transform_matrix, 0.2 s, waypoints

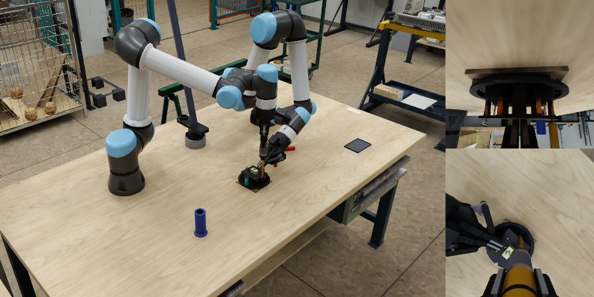R 445 -24 220, -1 1 -100, 64 -77 -1, 30. L 404 23 71, -2 -85 -53, 100 -2 0, 2. Camera 1393 -1133 1067, -62 59 -52, 68 73 0
right matrix: 0.765 0.644 -0.005 0.445 0.644 -0.765 0.009 -0.024 0.002 -0.011 -1.000 0.220; gripper: 0.030
left matrix: 0.008 1.000 -0.020 0.404 0.526 -0.021 -0.850 0.023 -0.851 -0.004 -0.526 0.071; gripper: 0.002

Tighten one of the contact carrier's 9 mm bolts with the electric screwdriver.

right matrix: 0.765 0.644 -0.004 0.445 0.644 -0.765 0.011 -0.024 0.004 -0.011 -1.000 0.220; gripper: 0.000
left matrix: 0.008 1.000 -0.019 0.404 0.531 -0.021 -0.847 0.023 -0.848 -0.004 -0.531 0.068; gripper: 0.003
